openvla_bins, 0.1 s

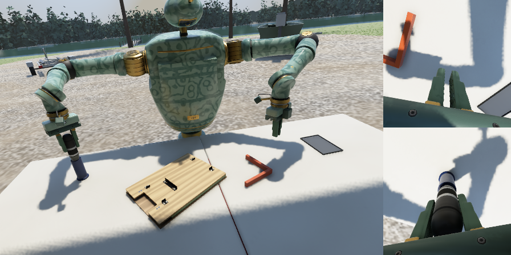R -475 74 817, 9 90 42, -68 36 -63, 35. L 347 22 849, 9 90 44, 75 -35 56, 10. Base. Camera 534, -9 -90 -44

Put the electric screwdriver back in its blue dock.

128 128 128 128 128 128 1 128 128 128 128 128 128 23 128 128 128
